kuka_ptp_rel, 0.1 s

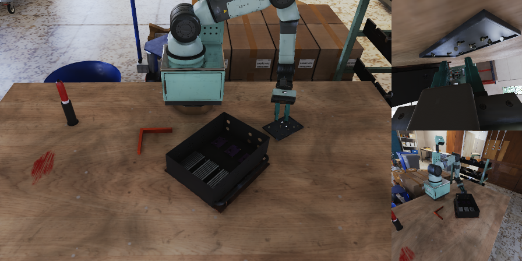R joints -93 67 -3 106 -72 53 -9, 172 365 42, 79 -14 -59, 18 98 0, 28. Camera 1176 1 897, -74 1 -67, 1 100 0

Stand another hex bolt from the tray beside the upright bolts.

; hold
